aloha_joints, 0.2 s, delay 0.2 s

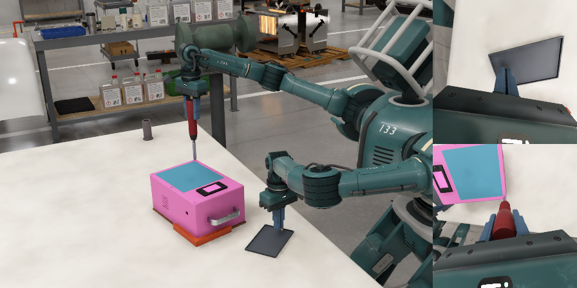R joints 110 47 -88 51 -89 110 -26, 547 -436 300, 3 2 -100, 51 -86 0, 34. L joints 88 -3 -102 90 -92 78 -155, 360 -100 32, 0 0 -100, 93 37 0, 2. Torso joints 303. Base. Camera 792 1140 833, -19 -91 -38, -97 22 -5
[1.535, -0.051, -1.781, 1.574, -1.606, 1.364, -2.702, 0.02, 1.928, 0.821, -1.542, 0.896, -1.545, 1.913, -0.449, 0.31, 0.303, 0.000, 0.000, 0.000]

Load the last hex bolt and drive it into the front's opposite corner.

[1.540, -0.043, -1.777, 1.589, -1.612, 1.358, -2.685, 0.00, 1.930, 0.823, -1.542, 0.902, -1.548, 1.911, -0.446, 0.00, 0.303, 0.000, 0.000, 0.000]
